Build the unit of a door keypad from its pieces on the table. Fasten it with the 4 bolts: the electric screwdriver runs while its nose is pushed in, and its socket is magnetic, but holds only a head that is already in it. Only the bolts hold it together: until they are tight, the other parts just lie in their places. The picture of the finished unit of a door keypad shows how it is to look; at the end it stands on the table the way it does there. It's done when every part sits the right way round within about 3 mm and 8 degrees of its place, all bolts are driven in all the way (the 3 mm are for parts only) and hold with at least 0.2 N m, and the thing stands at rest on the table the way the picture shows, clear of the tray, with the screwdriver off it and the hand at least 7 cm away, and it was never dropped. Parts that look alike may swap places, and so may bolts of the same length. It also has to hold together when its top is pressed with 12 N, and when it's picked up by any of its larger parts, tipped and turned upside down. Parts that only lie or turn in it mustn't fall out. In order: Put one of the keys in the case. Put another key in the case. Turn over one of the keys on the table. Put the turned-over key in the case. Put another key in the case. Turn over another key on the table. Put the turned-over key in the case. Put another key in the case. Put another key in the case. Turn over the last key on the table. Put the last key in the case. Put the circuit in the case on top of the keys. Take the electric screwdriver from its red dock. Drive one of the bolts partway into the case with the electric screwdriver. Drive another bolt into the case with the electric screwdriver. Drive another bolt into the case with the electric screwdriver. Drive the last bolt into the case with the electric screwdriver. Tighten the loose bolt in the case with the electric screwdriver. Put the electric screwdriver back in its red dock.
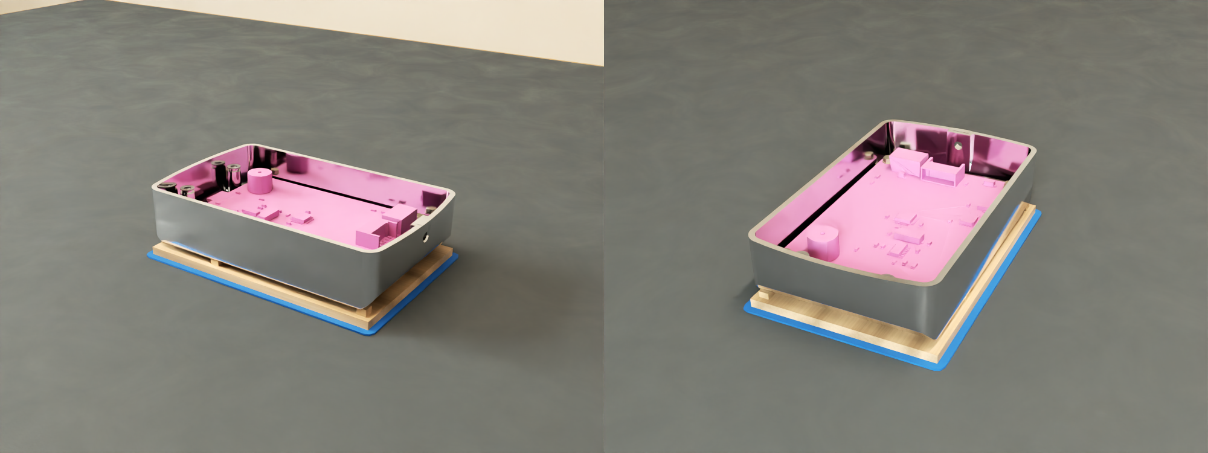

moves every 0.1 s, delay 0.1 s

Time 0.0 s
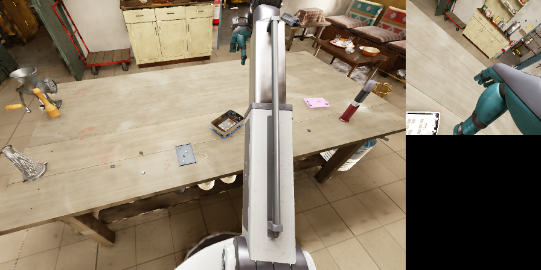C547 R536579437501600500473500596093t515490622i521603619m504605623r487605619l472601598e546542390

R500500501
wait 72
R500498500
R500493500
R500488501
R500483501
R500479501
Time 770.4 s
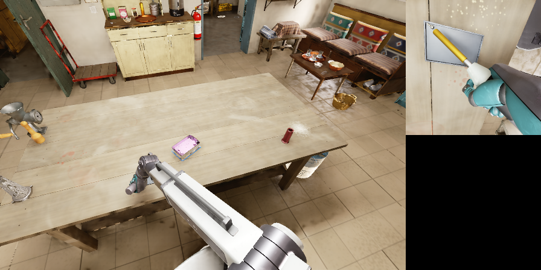C547 R403718363409541511537589471000t537565602i519531575m506529574r492525572l479528572e455663345

R502504504
R502503503
R501502502r500502481
R501501502
R501501502
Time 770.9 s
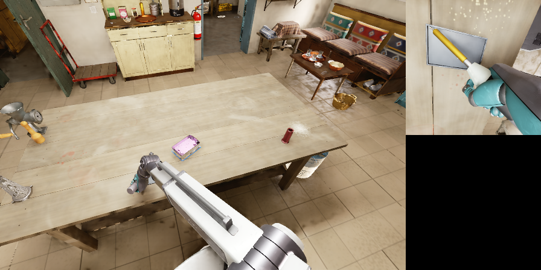C547 R404720365409541511537589472000t537565602i519531575m506529574r491525572l479528572e455665346

hold
Rm499501491
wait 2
Rt496510494i501499478
Rm500501490
hold
Rm501501490
R500500501r501502481
hold
Rt497510494i500500478
hold
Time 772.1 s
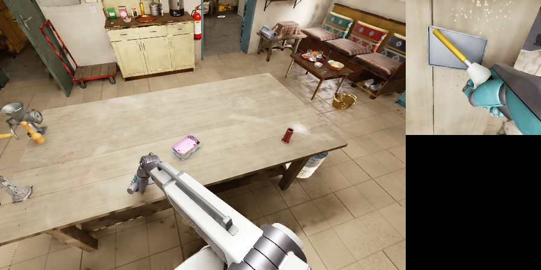C547 R404720365410542511537589472000t537565602i519531575m506529574r492525572l479528572e455665346

hold
Rr500502481
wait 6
Rt498510494
R500499501
R499499502498501500500
R497498503498502500500
R497498502498502501500t497510493
R498498502499502501500
hold
hold
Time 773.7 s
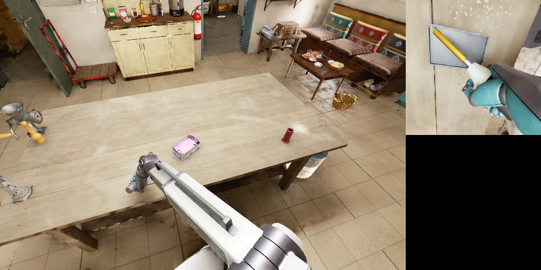C547 R402719366410541513536589470000t537565602i519531575m506529574r492525572l479528572e454665346

Rr499502481
Rm500501490
hold
hold
Ri499500478r500502481
hold
hold
hold
hold
Ri500499478
hold
hold
Rr501502481
hold
Rt496510494
hold
hold
Ri500499478r500502481
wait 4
R500499501t497510494
R499499502499501500500
R498499503499503500500
R498500504499504498500i501499478
R497501504498503496500
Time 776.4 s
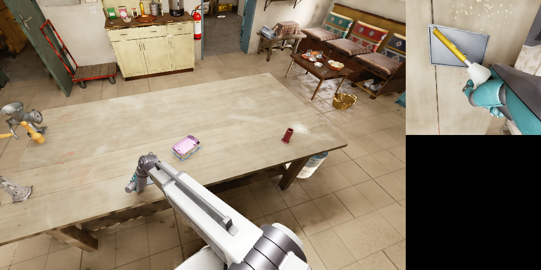C547 R402719366410541515535589469000t536565602i519531575m506529574r492525572l479528572e454665346

R498501503497501493500
R500502501496497491500
R502503499496494490500t498510494
R502503498496494489500
R502503498496494489500i500500478
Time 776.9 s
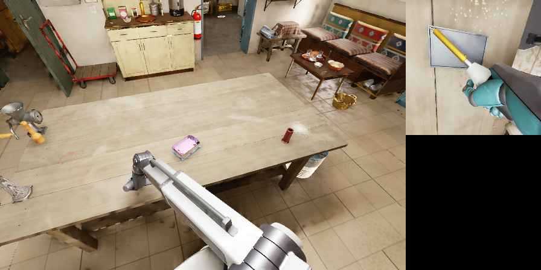C547 R401721367416552513546582466000t537565602i519531575m506529574r492525572l479528572e448663349

R502503498496493489500m500500490r499502481
R503503498496493489500t497510493
R503502498496493489500
R504502499495493489500
R504502499495494489500
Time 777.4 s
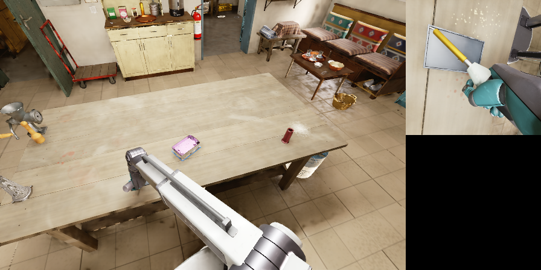C547 R403723365426567500564570467000t537565602i519531575m505529574r491525572l479528572e440662353

R503502499497495491500
R502501499498496493500r500502481
R501500500498497496500
R501499501
Ri499500478
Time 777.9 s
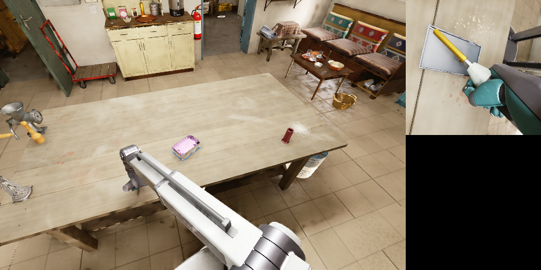C547 R404725364437577491575558469000t537565602i519531575m505529574r492525572l479528572e433662356

hold
Rr501502480
hold
Rt497510494
hold
Ri500500478
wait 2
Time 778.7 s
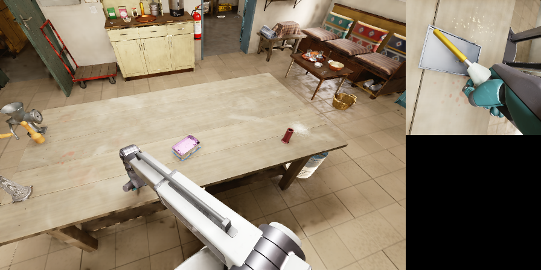C547 R404725364437577491575558469000t537565602i519531575m505529574r492525572l479528572e433662356

hold
Rt496510494r500502481
hold
hold
hold
hold
Ri501499478
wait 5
Rt497510494i500500478
R501500500500498500500r499502480
R502500500499497499500
R502500500498496496500
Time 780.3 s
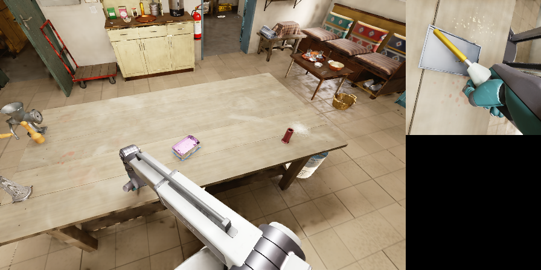C547 R405725363437577491576558470000t537565602i519531575m505529574r492525572l479528572e433662356

R502501500497495494500
R503501499496494492500r500502480
R504501499496494490500
R504501499496493489500
R504501499496493489500t498510493m501501491
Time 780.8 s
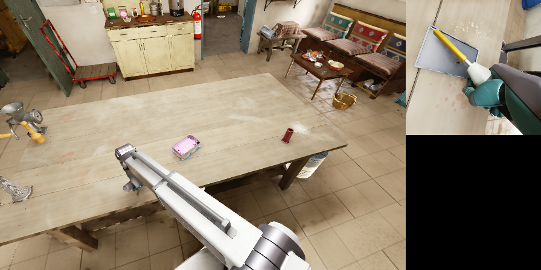C547 R407726362451585481586544475000t537565603i519531575m505529574r491525572l479528572e426663359

R504501499495493490500
R504500500495493490500
R504500500496493489500
R504500500496493489500r501502480
R505500500496493489500
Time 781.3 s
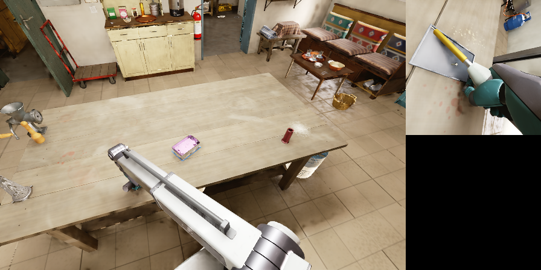C547 R409726361470591471595526482000t537565602i519531575m506529574r492525572l479527572e417666361

R504500500496494491500m500500491
R503500500497495493500i499500478
R503499501498496496500
R502499501498498498500
Rt497510494
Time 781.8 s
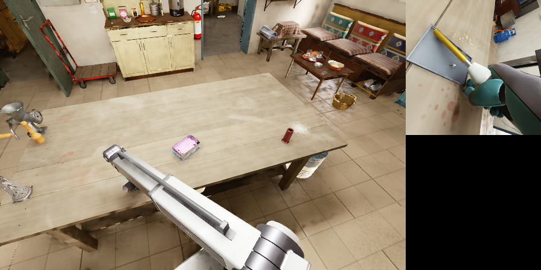C547 R411726360481592466598515487000t537565602i519531575m506529574r492525572l479527572e413668362

hold
Rr500502480
Ri500499478
Rm500500491
Rt496510494
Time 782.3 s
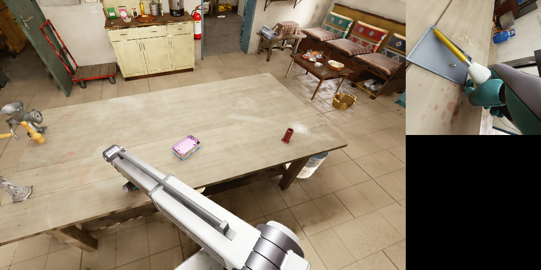C547 R411727360482592466598515487000t537565602i519531575m506529574r492525572l479528572e413668362

hold
hold
hold
hold
hold
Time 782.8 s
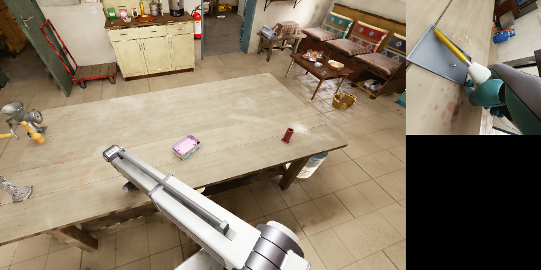C547 R411727360482592466598515487000t537565602i519531575m506529574r492525572l479527572e413668362

hold
hold
hold
hold
hold
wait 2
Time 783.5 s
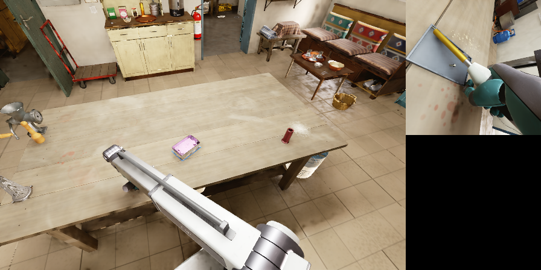C547 R411727360482592466598515487000t537565602i519531575m506529574r492525572l479527572e413668362

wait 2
Rt497510493r499502480
Ri500499478
R500499502500500501500
R499500502501502503500
R498500503501503505500r500502480
R498499503502504508500
R497498504503505510500
R497498504503506512500t498509494
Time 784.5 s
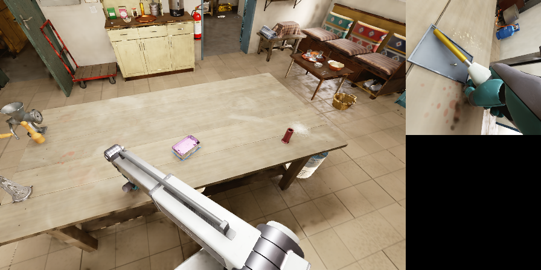C547 R409727361473592471596523483000t537566601i519531575m506529574r491525572l479527572e417666361

R497498504503507512500
R497497504503507512500r501502480
R497497504503506512500m499500490
R497497504503506512500
R497497504503506512500
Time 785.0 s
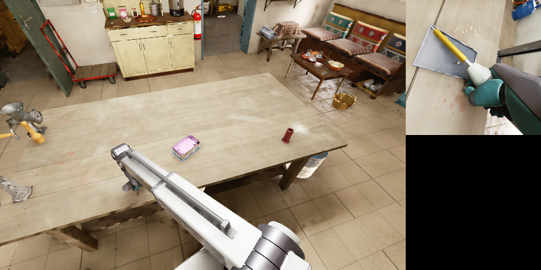C547 R407726362454586480588541475000t537566601i519531575m505529574r492525572l479527572e424663359

R497497504503506511500
R498498504503505509500m500500490
R499498503502503507500
R501498502501502505500t497509495
Rm501500491
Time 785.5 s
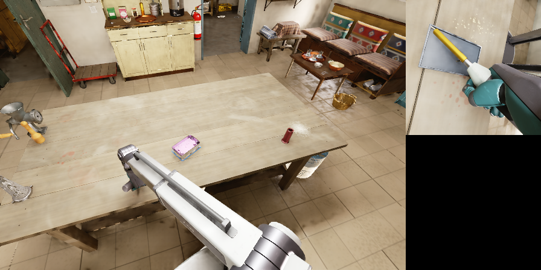C547 R404725364439578491577557470000t537566601i519531575m505529574r492525572l479527572e432662357

R501499502
R501499502499499500500
Rr500502480
hold
hold
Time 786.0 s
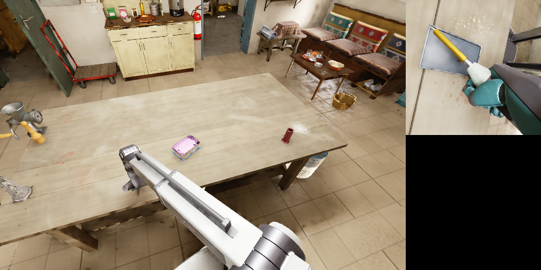C547 R404725364437577491575558470000t537565602i519531575m506529574r492525572l479527572e433662356

hold
Rt496510494
hold
hold
hold
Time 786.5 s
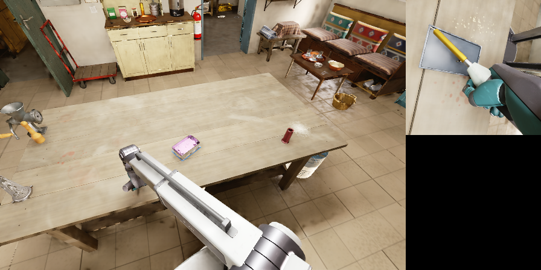C547 R404725364437577492575558470000t537565602i519531575m506529574r492525572l479527572e433662356

hold
hold
hold
Rm500501491
Rt497510494
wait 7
R501499502499499501500
R500499502500500502500m500500490
R500498503501502505500
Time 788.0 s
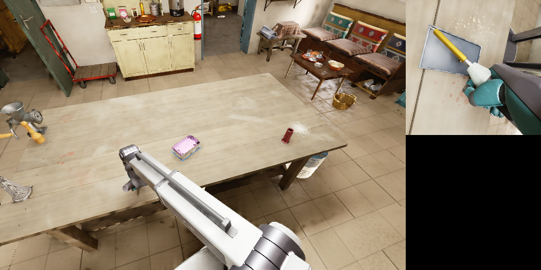C547 R404725364437577491575559470000t537565602i519531575m506529574r492525572l479527572e433662356

R499497504502503508500
R498496504503505510500
R498496505503505511500
R499496505503505512500t498510493
R499496505504506512500
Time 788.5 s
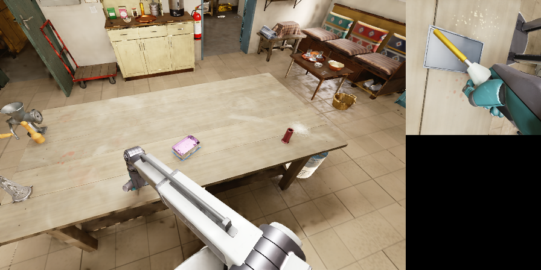C547 R403723365426568500564570467000t537565602i519531575m505529574r492525572l479527572e439662354

R499497505504506512500
R499497504503506512500i500500479
R499496504503505511500r499502480
R500496504503505511500
R500497504503504510500
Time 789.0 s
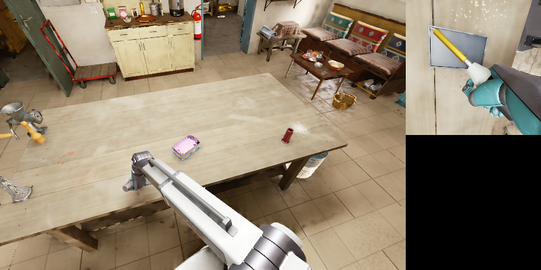C547 R401721367415551514545583466000t537565602i519531575m505529574r492525572l479527572e448663349

R500498503502503507500t497510494
R500498502501501504500r500502480
hold
hold
hold
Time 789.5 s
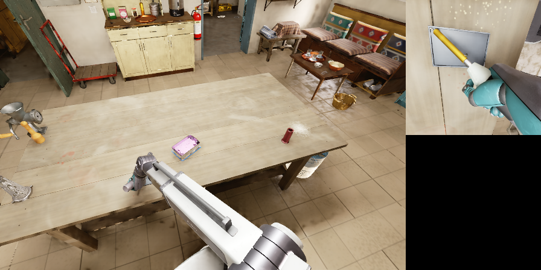C547 R401719368411541521534589468000t537565602i519531575m505529574r491525572l479527572e452665346

hold
hold
Rt496510494r501502480
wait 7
Rr500502480
hold
Rm500501491
hold
hold
hold
hold
Rt497509494
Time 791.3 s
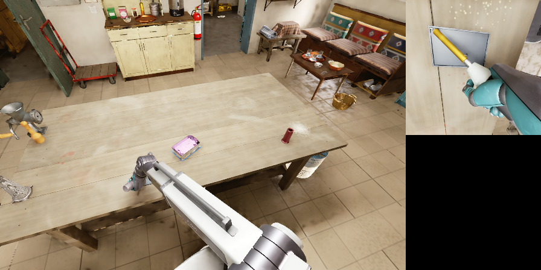C547 R401719368411541521534589468000t537565602i519531575m505529574r492525572l479527572e452665346

hold
hold
hold
hold
hold
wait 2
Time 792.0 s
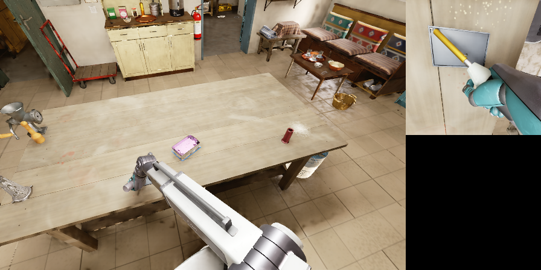C547 R401719368411541521534589468000t537565602i519531575m505529574r492525572l479527572e452665346

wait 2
Rt498509494m501500491
R500500501499498498500
R500501501498497496500
R501502500497495493500i500499478r499501480
R501503499496493490500
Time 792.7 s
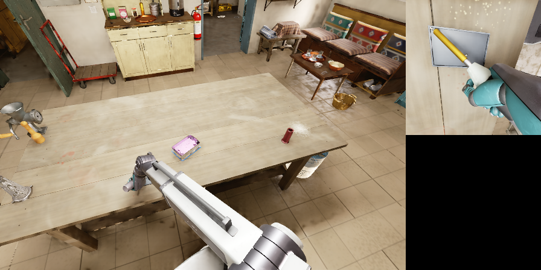C547 R401720368413545519537587467000t537565601i519531575m506529574r492525572l479527572e450664347

R501503498495492489500
R502503498495492489500m500500491
R503503499496492488500t497509495r500502480
R503503499496492488500
R503502499496492488500
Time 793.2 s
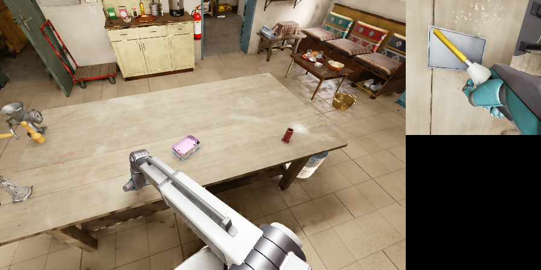C547 R402722366420560507555577467000t537565602i519531575m506529574r491525572l479527572e444662351

R504502498495492488500
R503503498495493489500
R503503499496493490500
R502501500497494492500r501502480
Rm500500491
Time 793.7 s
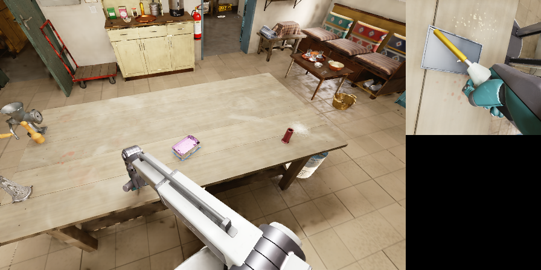C547 R404724364433574494572562469000t537565602i519531575m506529574r491525572l479527572e435662355

R501499501499498498500
Rt496509494
hold
hold
hold
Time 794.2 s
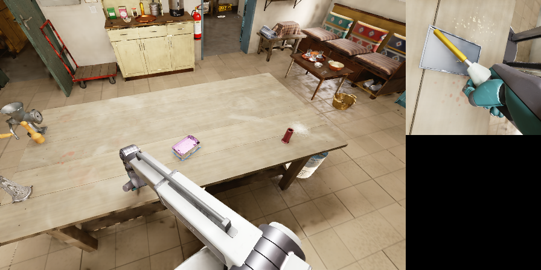C547 R404724364436577492575559469000t537566602i519531575m506529574r492525572l479527572e434662356

hold
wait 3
Rr500502480
hold
Rm499500491
hold
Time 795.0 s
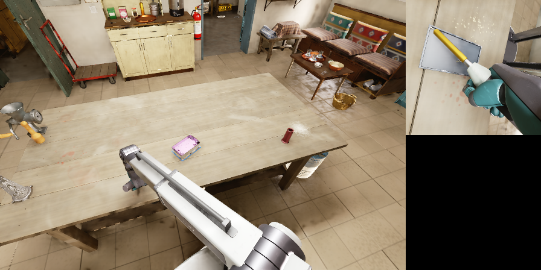C547 R404724364436577492575559469000t537566602i519531575m506529574r492525572l479527572e433662356

hold
hold
hold
Rm500500491
hold
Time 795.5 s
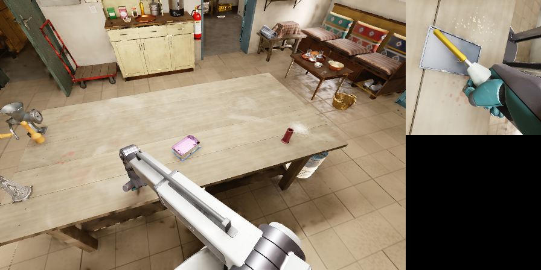C547 R404724364436577492575559469000t537566602i519531575m505529574r492525572l479527572e433662356

Rt497508495m501500491
Ri500500479
hold
hold
hold
hold
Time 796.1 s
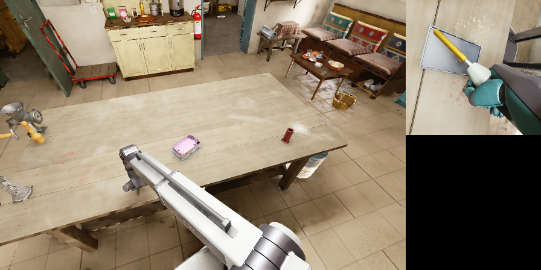C547 R404724364436577492575559470000t537565602i519531575m506529574r492525572l479527572e433662356

hold
Rt498508495
hold
hold
hold
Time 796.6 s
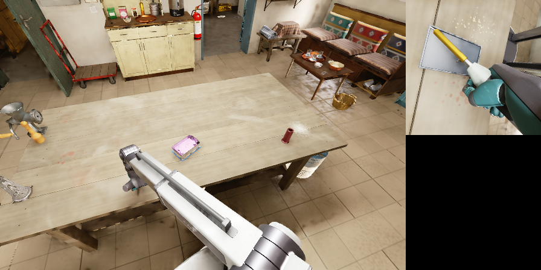C547 R404724364436577492575559470000t537565601i519531575m506529574r492525572l479527572e433662356

R502500500499497498500
R503500500498496496500
R503501500498495494500
R504501499497493491500
R504501499496492489500
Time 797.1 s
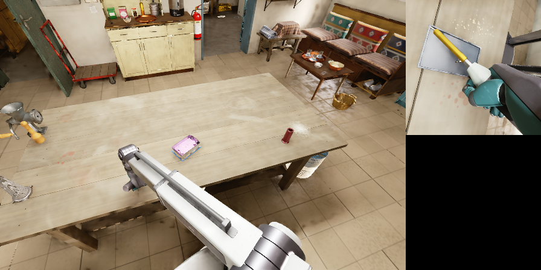C547 R405725363441580488579555472000t537565601i519531575m506529574r492525572l479527572e431662357

R504501499495493489500
R504501499495493488500t497508495
R504501499495492488500
R504500499495492488500m500500490
R505500500496492488500
